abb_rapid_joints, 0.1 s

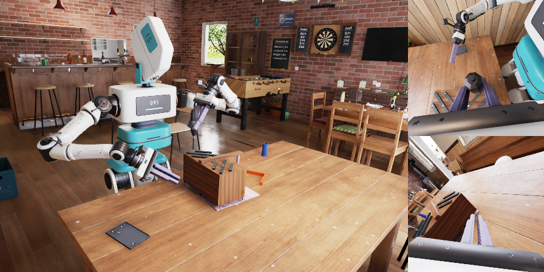R joints 37 59 -46 113 -91 41 20, 510 -120 931, 43 73 -52, 41 -68 -61, 9. L joints 79 49 -48 120 -69 89 166, 361 84 1099, 1 -57 -82, -100 -1 -1, 34. Torso joints 348. Base. Camera 1385 -744 1457, -72 63 -30, 65 76 4
T_ROB_R: MoveAbsJ [37.5,59.1,-45.9,113.1,-91.5,40.6,19.7], vmax, fine, tool0;
T_ROB_R: g_MoveTo 9.2;
T_ROB_L: MoveAbsJ [79.1,48.7,-47.6,120.5,-68.8,89.0,165.6], vmax, fine, tool0;
T_ROB_L: g_MoveTo 34.2;
Set_torso [347.8];
Set_base [0.0,0.0,0.0];

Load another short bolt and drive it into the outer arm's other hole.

T_ROB_R: MoveAbsJ [40.7,59.6,-46.9,110.4,-93.1,47.3,33.3], vmax, fine, tool0;
T_ROB_R: g_MoveTo 9.6;
T_ROB_L: MoveAbsJ [77.6,49.7,-47.7,121.6,-68.9,88.3,164.8], vmax, fine, tool0;
T_ROB_L: g_MoveTo 24.3;
